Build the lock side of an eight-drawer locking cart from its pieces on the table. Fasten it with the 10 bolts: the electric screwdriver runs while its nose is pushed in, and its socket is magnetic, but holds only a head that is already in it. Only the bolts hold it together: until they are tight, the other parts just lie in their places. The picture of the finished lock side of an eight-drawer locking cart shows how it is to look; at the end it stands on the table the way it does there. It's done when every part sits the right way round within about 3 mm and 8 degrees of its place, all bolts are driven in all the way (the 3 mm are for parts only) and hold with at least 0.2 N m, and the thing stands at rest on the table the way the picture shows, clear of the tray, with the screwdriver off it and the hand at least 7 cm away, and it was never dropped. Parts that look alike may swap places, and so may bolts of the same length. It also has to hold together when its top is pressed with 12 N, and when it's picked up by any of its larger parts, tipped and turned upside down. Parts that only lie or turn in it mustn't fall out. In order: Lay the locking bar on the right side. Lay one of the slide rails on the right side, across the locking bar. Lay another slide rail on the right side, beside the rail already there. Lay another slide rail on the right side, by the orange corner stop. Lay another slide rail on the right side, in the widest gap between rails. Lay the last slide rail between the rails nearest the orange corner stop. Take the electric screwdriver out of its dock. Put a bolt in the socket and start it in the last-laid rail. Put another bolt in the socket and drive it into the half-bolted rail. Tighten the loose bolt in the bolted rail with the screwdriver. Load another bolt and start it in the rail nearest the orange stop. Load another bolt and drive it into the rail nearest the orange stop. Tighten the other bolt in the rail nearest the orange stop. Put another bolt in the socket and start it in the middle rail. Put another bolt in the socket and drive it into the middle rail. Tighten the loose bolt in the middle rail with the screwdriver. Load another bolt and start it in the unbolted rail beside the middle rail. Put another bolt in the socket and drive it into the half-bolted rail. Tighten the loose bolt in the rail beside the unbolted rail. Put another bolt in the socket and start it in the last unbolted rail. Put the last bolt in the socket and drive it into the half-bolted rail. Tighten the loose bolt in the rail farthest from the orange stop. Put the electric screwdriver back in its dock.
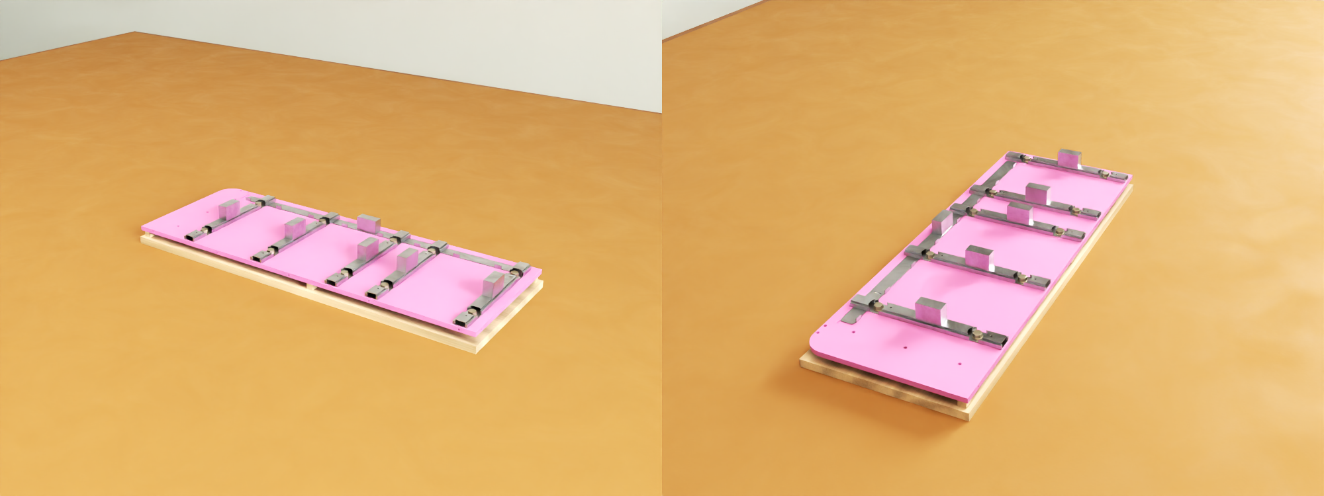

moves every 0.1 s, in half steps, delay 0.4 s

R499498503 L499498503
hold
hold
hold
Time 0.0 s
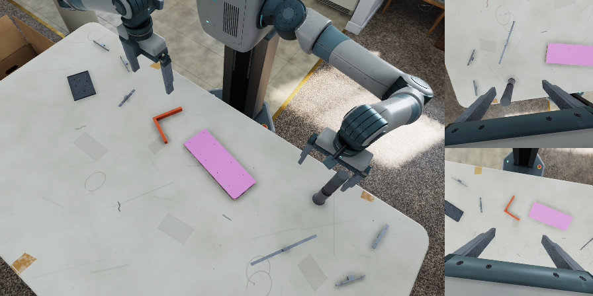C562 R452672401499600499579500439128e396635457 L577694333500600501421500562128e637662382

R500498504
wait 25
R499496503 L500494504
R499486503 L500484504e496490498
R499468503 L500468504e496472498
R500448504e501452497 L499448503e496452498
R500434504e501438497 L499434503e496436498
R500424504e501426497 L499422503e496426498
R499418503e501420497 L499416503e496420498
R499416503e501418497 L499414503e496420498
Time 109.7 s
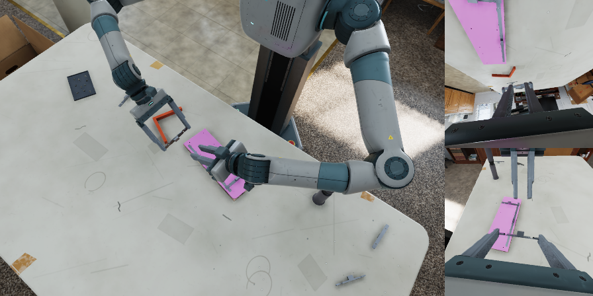C562 R470725377552575460436503423107e405665485 L484717364436559550439500421030e612671328

R519496489
R510498497
hold
hold
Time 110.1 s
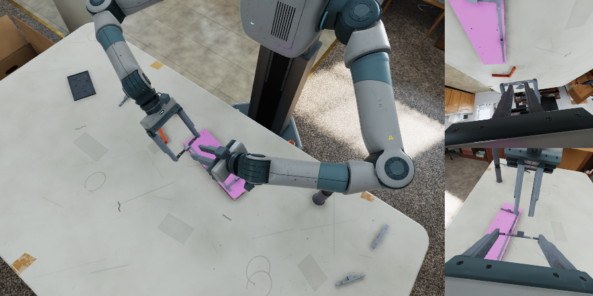C562 R477725370553574459439500421107e407667476 L484717363436559550439500421030e612671328

R501498502
hold
hold
L501498502
hold
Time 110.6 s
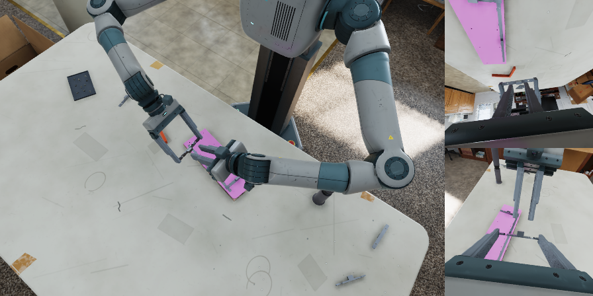C562 R478725369553574459439500421107e408667475 L484717363436559550439500421030e612671328

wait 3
L499500503
L497502506
L490508510
L484514516501500502500
L480520518
L479522519
L479520519
L479518516
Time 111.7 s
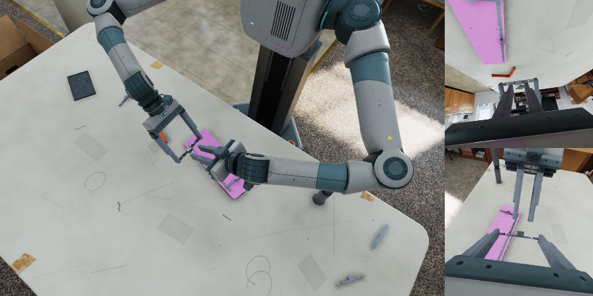C562 R478725369553574459439500421107e408667474 L483718365436558550439500421030e611672328

L483514514
L488510511
hold
hold
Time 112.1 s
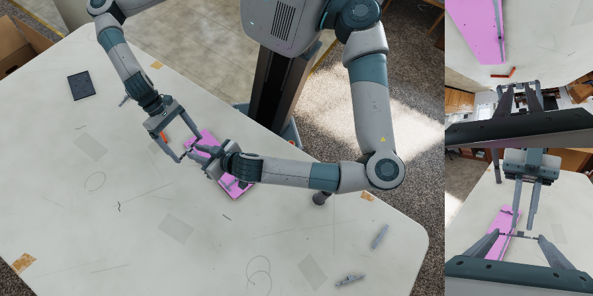C562 R478725369553574459439500421107e408667474 L479722367436558550439500421030e607674328

hold
L501498502500500500470
hold
hold
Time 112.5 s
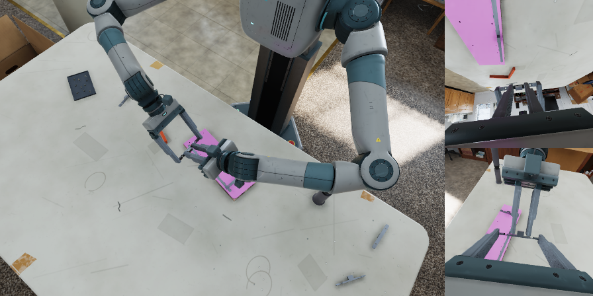C562 R478725369553574459439500421107e408667474 L478723368436558550439500421030e606675329

hold
hold
hold
hold
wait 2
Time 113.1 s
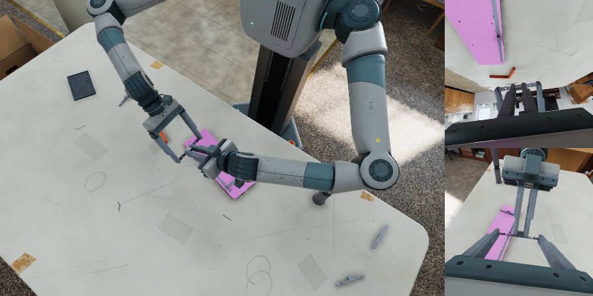C562 R478725369553574459439500421107e408667475 L478723368436558550439500421017e606675329

hold
hold
hold
hold
hold
R501498502500500500517
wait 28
R497490506
R489480513 L503496501
R476464523500502500500e488472523 L512488493
R466454533503504501500 L523478487499498498500
R455458542511512498500 L531476482503494494500
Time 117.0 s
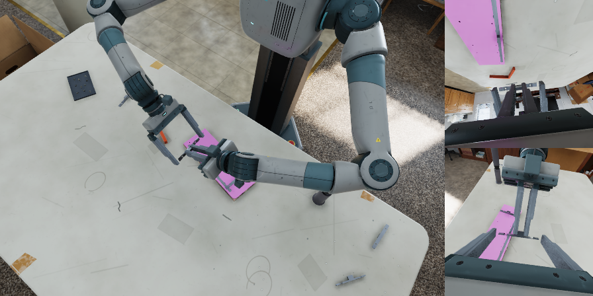C562 R478724369553574459439500421124e408667475 L478723368436558550439500421017e606675329

R451472551522524494500 L535480484508488486500
R444494562535540489500 L531496489516478472500
R440512572543554487460 L526508497524466461500
R436526581549564485460 L526520501528456449500
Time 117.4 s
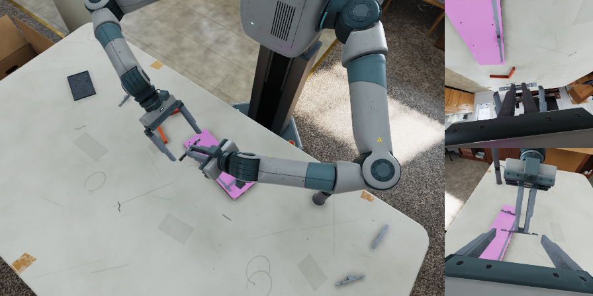C562 R474719373552575459438500422124e405662480 L480721367436558550439500421017e608673328

R432530586554570485460 L528526505532446443500e482454485
R429532585554574485460 L528528505531440441500
R428532583552576486460 L529526506530436439500
R428532583551578489460e494476554 L529526506528434440500
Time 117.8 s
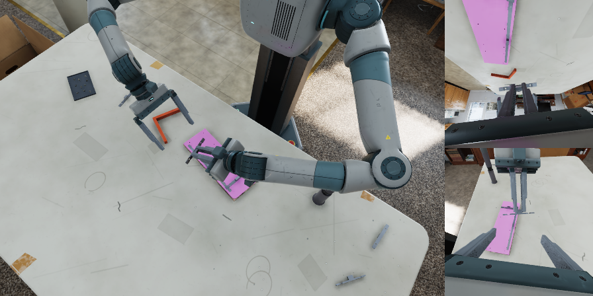C562 R463719384547580462420520443091e403658489 L485721365440565547455520413017e610668327

R429534585550578490460 L531526505527430443500
R427534586547580494470 L531528505525428444500
R429536585545582495500 L532530507524426445500
R430534587544584496500 L531528505521424449500
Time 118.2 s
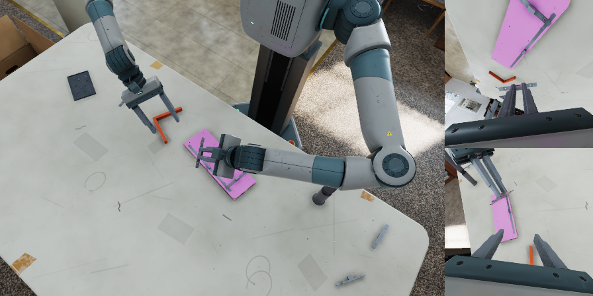C562 R452725397539587469408538489060e401655499 L489726366449576540496544410017e607661325

R430532587540584498500 L531526505518422451500
R430532587538586499500 L531526505514420453500
R431532584537586500500e503488545 L531526505512418454500e460492498
R431534584535588501500 L530526504509418456500
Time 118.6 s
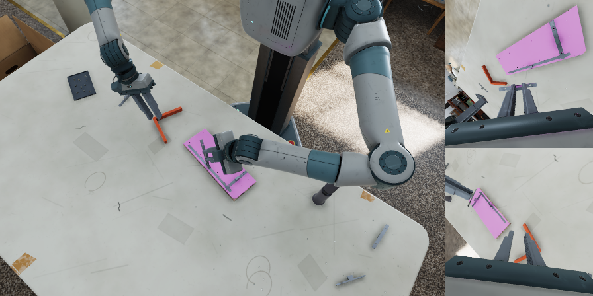C562 R440730411530592476416538539030e401652508 L494731367459585532544549425017e603658324

R429534585533588504500 L529526502507416457500
R429532585531588505500 L530526504505416460500
R428532588528588509500 L532524503503414461500
R428530588527590510500 L533524504500412463500e455506505
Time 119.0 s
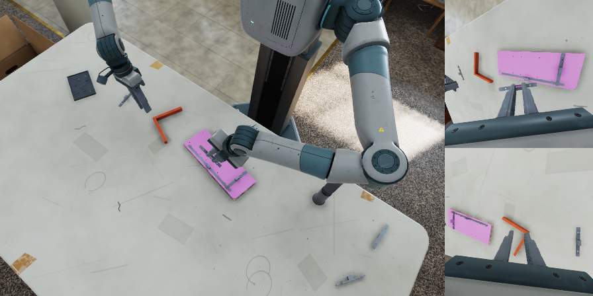C562 R430735423523596482441528576030e401650517 L498735368469592524579539453017e597657324

R429528585525590511500 L533524504496412465500
R431528584520588511500 L531524505494412469500
R435528579519582512500 L530524504490414471500
R448526569513570511500e506498527 L527526503489424476500
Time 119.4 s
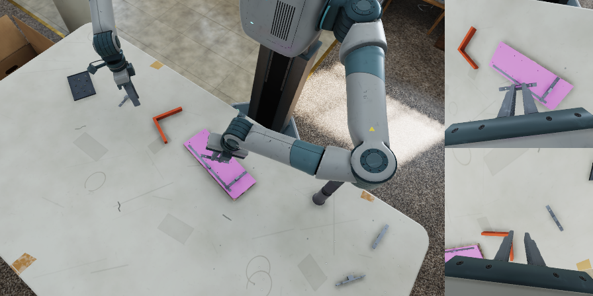C562 R418741436513599489484513598030e403650525 L502739368481597515598520496017e591658324

R461522552510554510500 L523532503489436481500e465520511
R477524532507534508500e502502503 L517542502493456488500
R489526513 L512548500496474493500
R499524505 L507550500498488497500
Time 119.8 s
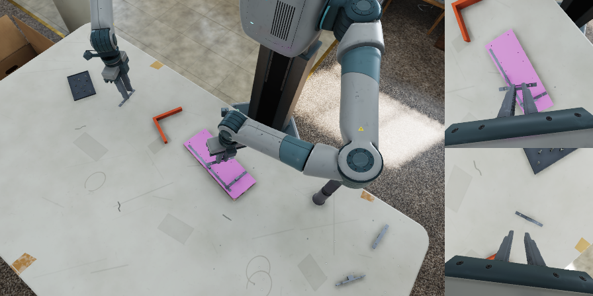C562 R406746451503600497536501593030e405650532 L507744369495600504588503547017e584660326

L504540500
L502524499
hold
L503502501
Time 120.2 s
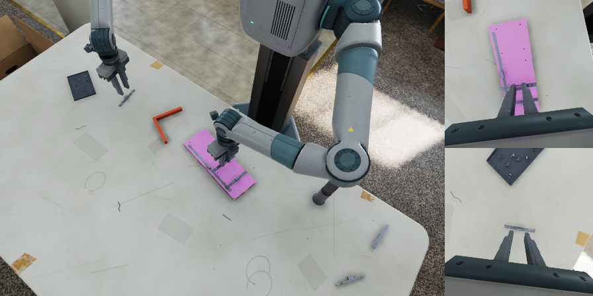C562 R403750454500600500549500587030e405650533 L509750369500600501578500563017e581664327

hold
hold
hold
hold
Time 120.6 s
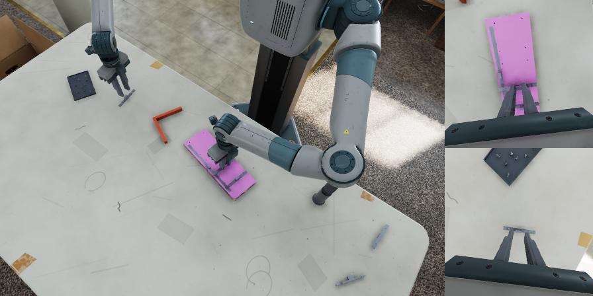C562 R403751454500600500549500587030e405650533 L509754369500600500577500564017e581666328

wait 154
L503500501
L503502501
L503504501
hold
L503502501
L503502501
L503502501
L503502501
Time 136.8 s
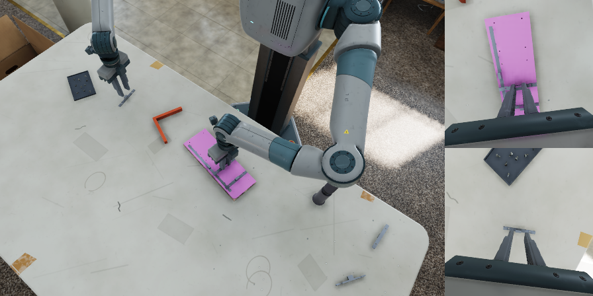C562 R403751454500600500549500587030e405650533 L509755369500600500577500564017e581667328

L503502501
L503502501
L503502501
L503502501
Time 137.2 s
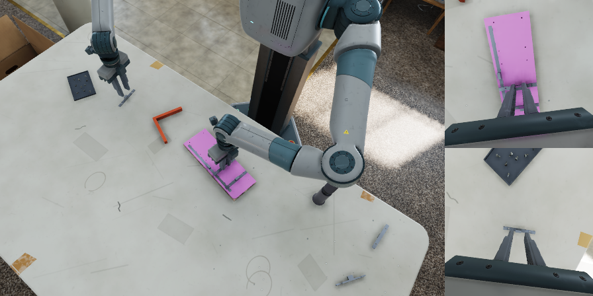C562 R403751454500600500549500587030e405650533 L509756369500600500577500564017e581667328

L501502502
L501502502
L503502501
L503502501
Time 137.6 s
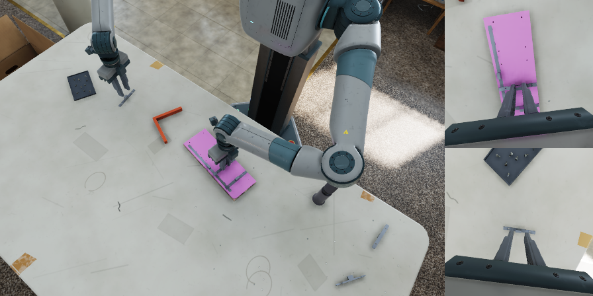C562 R403751454500600500549500587030e405650533 L509756369500600500577500564017e581668328

L503502501
L503504501
hold
hold
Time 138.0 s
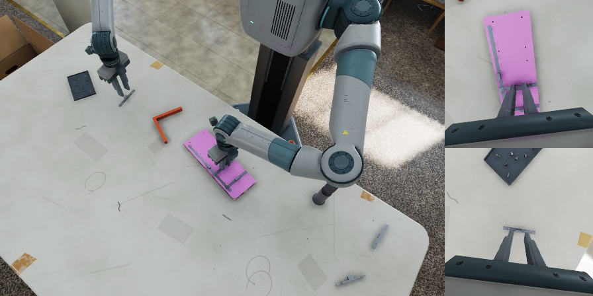C562 R403751454500600500549500587030e405650533 L509757369500600500577500564017e581668328

hold
hold
hold
hold
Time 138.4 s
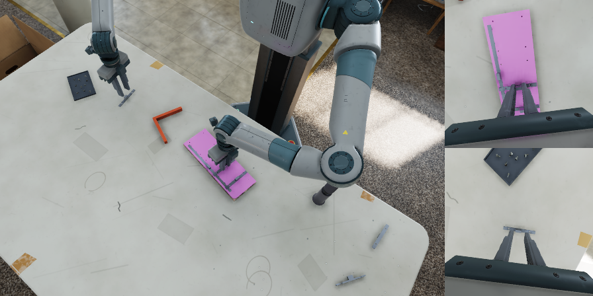C562 R403751454500600500549500587030e405650533 L509757369500600500577500564017e581668329

hold
hold
Le543630542
hold
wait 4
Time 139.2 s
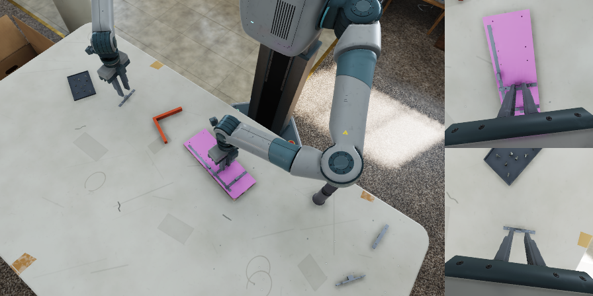C562 R403752454500600500549500587030e405651533 L509757369500600500577500563017e584677331

hold
hold
hold
hold
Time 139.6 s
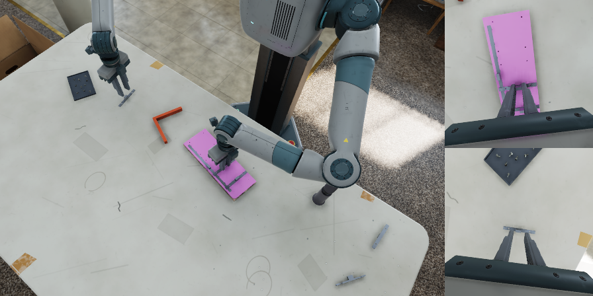C562 R403751454500600500549500587030e405651533 L509757369500600500577500564017e587684334

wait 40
R503502501 L503500501
R500508500500502500500 L503498501
R500516500 L503500501
R500522500
R501528502
R501530502
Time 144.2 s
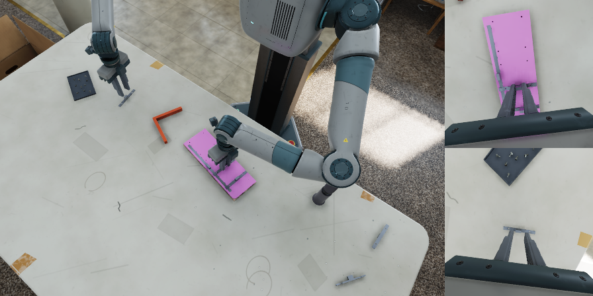C562 R403752454500600500549500587030e405651533 L509757369500600500577500564017e587684334

R500530500
R501526497
R502518499
R502512499
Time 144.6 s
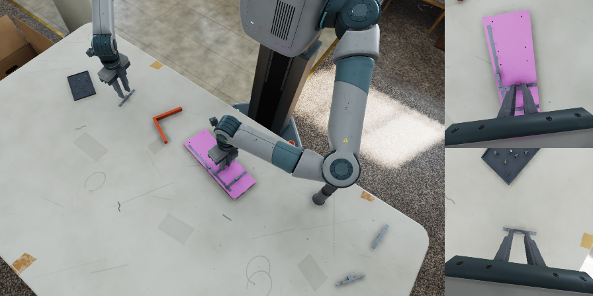C562 R402756454500600500550500587030e405653531 L509757369500600500577500564017e587684334

hold
hold
R503498501
R503498501498500501470
